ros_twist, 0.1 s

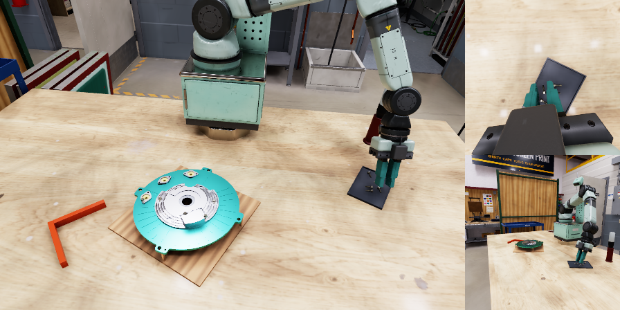R 278 481 43, 37 3 -93, 11 -99 1, 19. Camera 916 107 600, -78 -6 -62, -11 99 3

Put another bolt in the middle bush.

twist: {linear: {x: 0.007, y: 0.005, z: -0.022}, angular: {x: 0.00, y: 0.00, z: 0.00}}
gripper: {position: 0.012}
